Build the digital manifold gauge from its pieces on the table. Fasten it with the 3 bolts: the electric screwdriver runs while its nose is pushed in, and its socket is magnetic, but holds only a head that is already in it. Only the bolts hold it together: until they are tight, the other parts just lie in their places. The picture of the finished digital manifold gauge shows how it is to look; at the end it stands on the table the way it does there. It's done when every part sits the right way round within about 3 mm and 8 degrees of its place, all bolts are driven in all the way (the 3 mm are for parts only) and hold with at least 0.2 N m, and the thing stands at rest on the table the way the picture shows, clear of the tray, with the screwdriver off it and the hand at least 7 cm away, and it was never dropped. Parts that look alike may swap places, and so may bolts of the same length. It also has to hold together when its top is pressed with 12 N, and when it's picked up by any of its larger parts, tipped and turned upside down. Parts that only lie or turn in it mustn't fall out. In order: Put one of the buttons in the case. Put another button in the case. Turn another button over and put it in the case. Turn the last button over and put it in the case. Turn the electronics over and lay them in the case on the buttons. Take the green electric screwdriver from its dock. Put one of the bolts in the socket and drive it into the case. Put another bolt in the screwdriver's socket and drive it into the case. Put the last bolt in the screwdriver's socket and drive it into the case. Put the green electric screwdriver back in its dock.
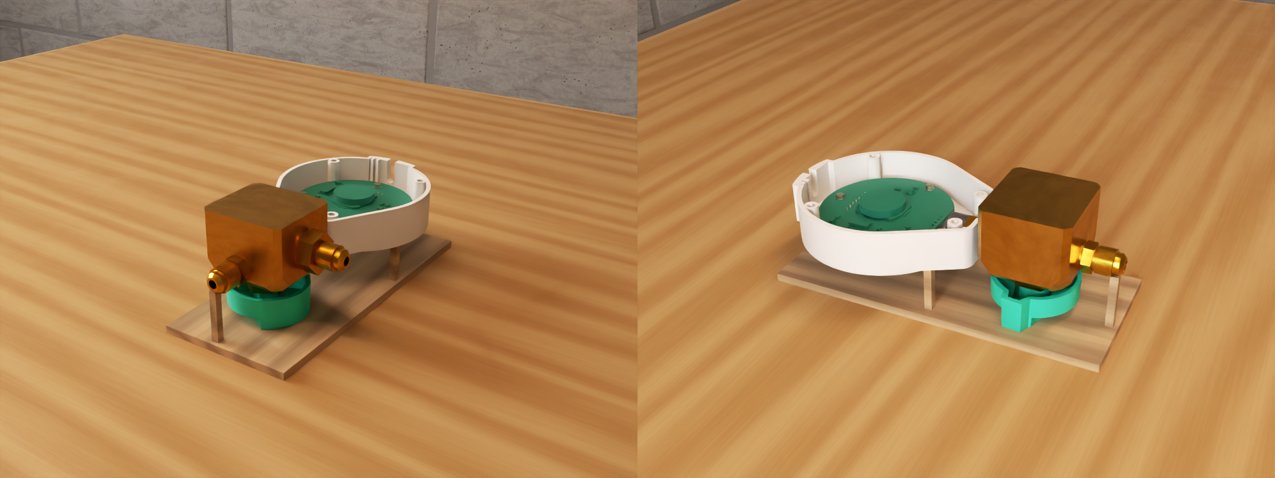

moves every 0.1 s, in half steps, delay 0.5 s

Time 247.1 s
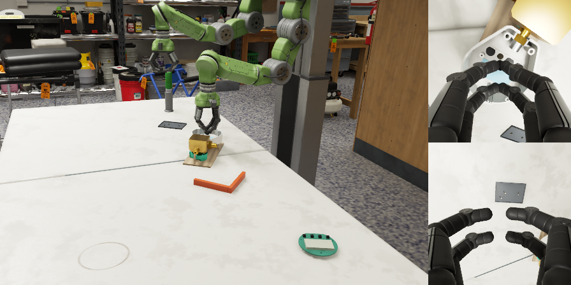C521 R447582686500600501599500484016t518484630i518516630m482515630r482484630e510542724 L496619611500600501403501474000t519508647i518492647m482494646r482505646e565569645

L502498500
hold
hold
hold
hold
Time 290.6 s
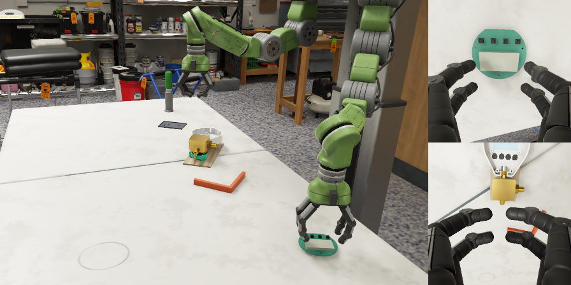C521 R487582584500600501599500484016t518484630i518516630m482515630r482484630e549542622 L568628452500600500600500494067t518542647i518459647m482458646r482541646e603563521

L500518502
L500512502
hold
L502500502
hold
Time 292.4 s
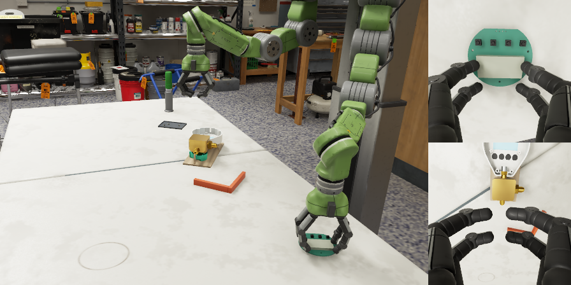C521 R487582584500600501599500484016t518484630i518516630m482515630r482484630e549542622 L567635452500600501600500494055t518536646i518465646m482467646r482532646e602563519

Lt500490498i500516497m500505499r500495499
Lt500489498i500517497m500504499r500496499
Li500519496m500504499r500496499
Lt500488497i500518496
Lt500490498i500516497m500499500r500501500
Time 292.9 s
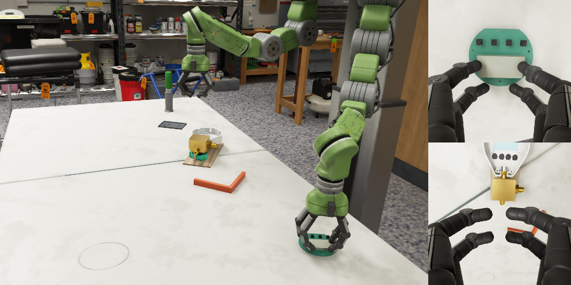C521 R487582584500600501599500484016t518484630i518516630m482515630r482484630e549542622 L567634452500600501600500494049t518532646i518467646m482478644r482522644e602563519

Lt500493498i500512497m500495501r500505501
Lt500494499i500510498m500493502r500507502
Lt500495499i500509499m500494502r500506502
Lt500493498i500512498m500499500r500501500
Lt500489497i500517496m500506498r500494498
Lt500488497i500518495m500508497r500492497
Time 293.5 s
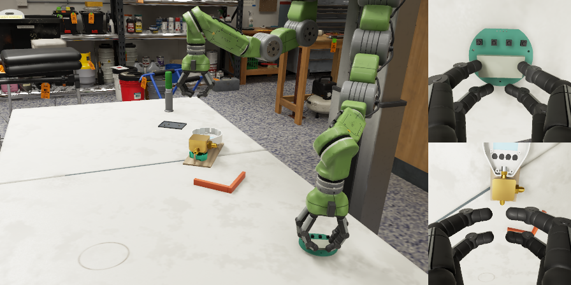C521 R487582584500600501599500484016t518484630i518516630m482515630r482484630e549542622 L567634452500600501600500494049t518532646i518467646m482484643r482516643e602563519

Lt500487497i500520495m500508498r500492498
Li500519495m500503499r500497499
Lt500488497
Lt500490498i500516496m500496501r500504501
Lt500492499i500513498m500494502r500506502
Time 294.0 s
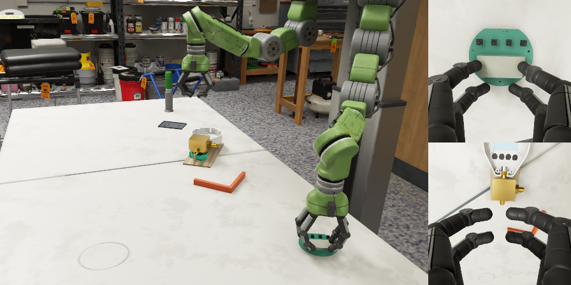C521 R487582584500600501599500484016t518484630i518516630m482515630r482484630e549542622 L567634452500600501600500494049t518532646i518467646m482479644r482521644e602563519

Li500512498m500494502r500506502
hold
hold
Li500513497m500501500r500500499
Lt500491498i500514497r500498499
Li500515497m500502499
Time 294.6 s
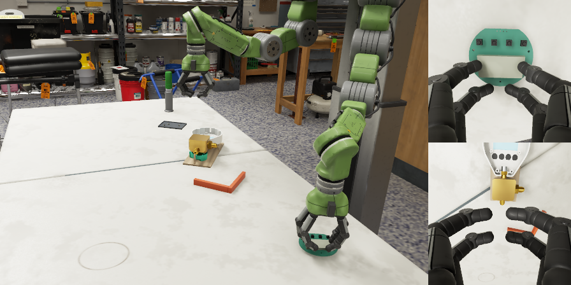C521 R487582584500600501599500484016t518484630i518516630m482515630r482484630e549542622 L567634452500600501600500494049t518532646i518468646m482484642r482516643e602563519

Lt500490498i500516497r500498500
hold
Li500515497
Lt500491498
Li500514497m500499501r500501500
Lt500492498i500513497m500498501r500502500
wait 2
Lt500491498i500514497m500501500
Lt500489498i500517497m500503499r500497500
Lt500488497i500518496m500505498r500496499
Lm500504499
Lt500489498i500517496m500501500r500499500
Lt500491498i500515497m500498501r500502501
Li500514497m500496501r500503501
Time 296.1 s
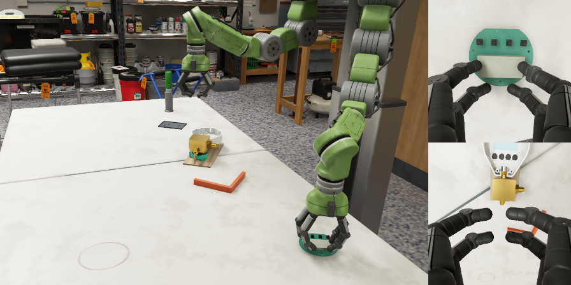C521 R487582584500600501599500484016t518484630i518516630m482515630r482484630e549542622 L567634452500600501600500494049t518532646i518468646m482480644r482520644e602563519

Lt500492498i500512497m500495501r500504501
Lt500493499i500511498
Rt500499501i500501501m500501501r500499501 Lr500503501
Rt500491509i500510509m500510509r500491509
Rt500472517i500529517m500529517r500472517 Lr500501500
Rt500458516i500546516m500546516r500454516
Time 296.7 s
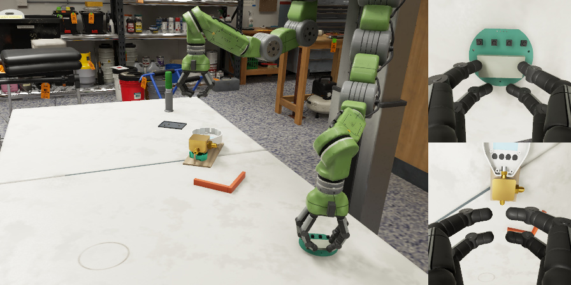C521 R487582584500600501599500484016t518484630i518516630m482515630r482484630e549542622 L567634452500600501600500494049t518532646i518468646m482482644r482518644e602563519

Rt500457507i500543508m500543508r500457508
Rt500469499i500529500m500528500r500471500
Ri500516497m500516497r500485497
Rm500508498
Rr500496499
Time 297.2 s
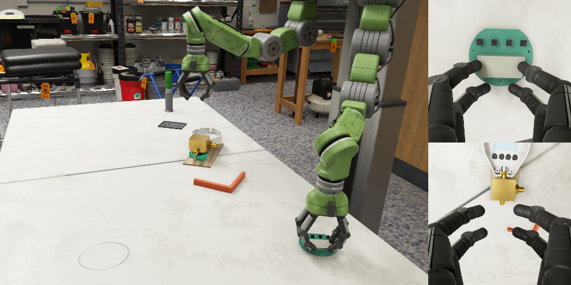C521 R487582584500600501599500484052t518466644i518534644m482533644r482466644e549542622 L567634452500600501600500494049t518532646i518468646m482479644r482522644e602563519

Rt500499500
Lt500490498i500516497m500504499r500495499
Lt500489497i500517496m500505499r500494498
Lt500488497i500518496m500505499
Li500517496
